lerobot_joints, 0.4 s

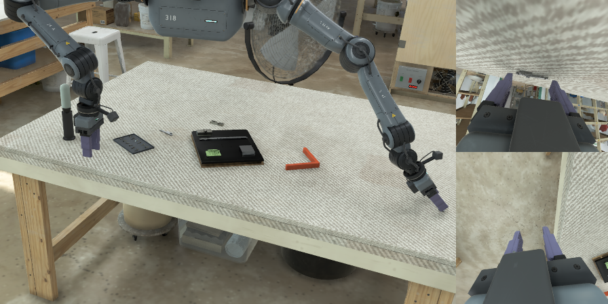R joints 84 50 -116 113 -63 -15 -114, 380 -259 912, 0 -1 -100, -100 10 0, 44. L joints 24 65 -78 40 -27 -26 -15, 235 865 789, -7 70 -71, -99 -10 0, 79. Torso joints 523. Base. Camera 1780 308 1663, -89 -9 -45, -12 99 6
{"right_j1.pos": 84.3, "right_j2.pos": 49.9, "right_j3.pos": -116.3, "right_j4.pos": 113.3, "right_j5.pos": -63.4, "right_j6.pos": -15.1, "right_j7.pos": -113.8, "right_grip.pos": 47, "left_j1.pos": 24.1, "left_j2.pos": 65.4, "left_j3.pos": -77.6, "left_j4.pos": 40.1, "left_j5.pos": -26.8, "left_j6.pos": -25.7, "left_j7.pos": -14.5, "left_grip.pos": 84, "t1.pos": 523.2, "forward.pos": 0.0, "left.pos": 0.0, "turn_left.pos": 0.0}

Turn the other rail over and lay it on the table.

{"right_j1.pos": 84.3, "right_j2.pos": 50.0, "right_j3.pos": -116.3, "right_j4.pos": 113.3, "right_j5.pos": -63.3, "right_j6.pos": -15.1, "right_j7.pos": -113.9, "right_grip.pos": 47, "left_j1.pos": 24.4, "left_j2.pos": 61.7, "left_j3.pos": -77.8, "left_j4.pos": 33.1, "left_j5.pos": -25.4, "left_j6.pos": -23.0, "left_j7.pos": -16.6, "left_grip.pos": 84, "t1.pos": 523.3, "forward.pos": 0.0, "left.pos": 0.0, "turn_left.pos": 0.0}
